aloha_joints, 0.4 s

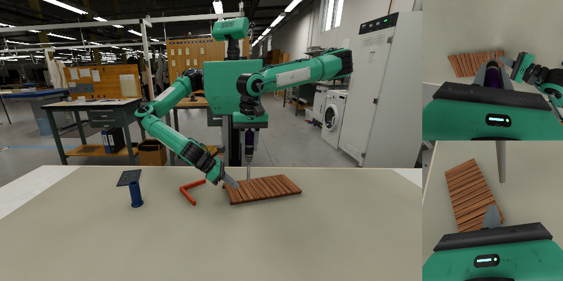R joints 66 22 -87 76 -66 47 -62, 621 60 82, -10 75 -65, 99 12 -2, 0. L joints 100 27 -103 87 99 -82 66, 646 109 252, 1 0 -100, 12 -99 0, 29. Torso joints 649. Base. Camera 1316 118 515, -92 -20 -33, -19 98 -4
[1.751, 0.464, -1.798, 1.520, 1.731, -1.430, 1.148, 0.27, 1.158, 0.392, -1.520, 1.334, -1.154, 0.828, -1.084, 0.00, 0.649, 0.000, 0.000, 0.000]

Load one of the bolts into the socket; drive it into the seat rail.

[1.740, 0.570, -1.828, 1.689, 1.691, -1.388, 1.333, 0.00, 1.189, 0.355, -1.635, 1.360, -1.297, 0.768, -0.937, 0.00, 0.647, 0.000, 0.000, 0.000]
